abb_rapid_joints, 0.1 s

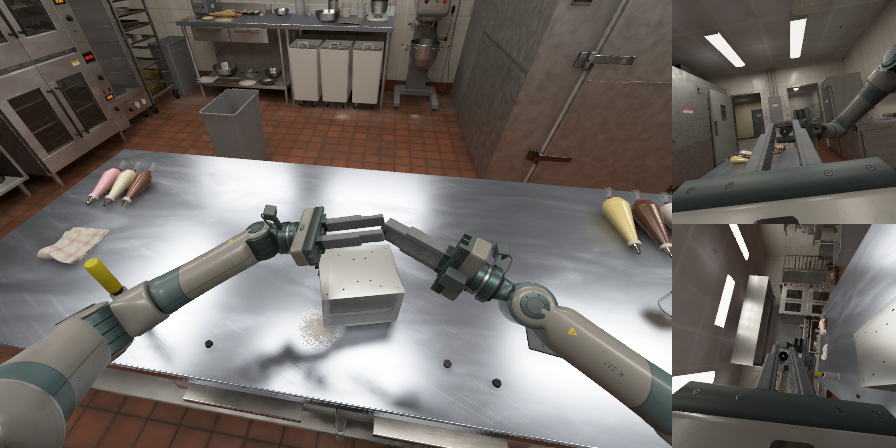R joints 29 46 -49 124 -72 8 40, 549 -31 353, 42 90 13, 0 14 -99, 17. L joints 35 36 -50 103 -24 42 -96, 546 -6 358, 1 -96 29, -100 -1 0, 32. Torso joints 782. Camera 137 12 752, 71 11 -69, 15 -99 0
T_ROB_R: MoveAbsJ [28.6,46.3,-48.5,123.9,-72.4,7.7,39.6], vmax, fine, tool0;
T_ROB_R: g_MoveTo 17.2;
T_ROB_L: MoveAbsJ [35.5,36.3,-49.9,102.7,-24.4,41.6,-96.1], vmax, fine, tool0;
T_ROB_L: g_MoveTo 31.8;
Set_torso [782.0];

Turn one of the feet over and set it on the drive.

T_ROB_R: MoveAbsJ [28.4,46.2,-48.2,123.8,-72.2,7.9,39.4], vmax, fine, tool0;
T_ROB_R: g_MoveTo 9.3;
T_ROB_L: MoveAbsJ [35.4,36.4,-49.9,102.8,-24.3,41.6,-96.1], vmax, fine, tool0;
